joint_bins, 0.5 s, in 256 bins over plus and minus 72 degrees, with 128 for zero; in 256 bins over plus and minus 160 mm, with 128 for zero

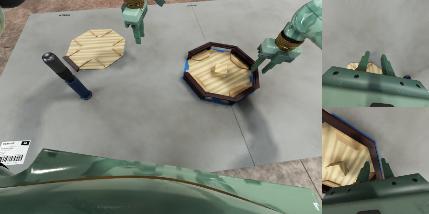R joints 78 44 -65 71 108 -111 -114, 602 -343 58, 1 2 -100, -10 -99 -2, 34. L joints 113 16 -120 58 139 -88 146, 644 159 122, 0 0 -100, -99 11 0, 34. Torso joints 239. Base. Camera 171 8 490, 43 6 -90, 14 -99 0

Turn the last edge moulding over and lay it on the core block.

132 129 128 130 133 122 132 78 128 128 128 128 128 128 128 78 128 128 128 128
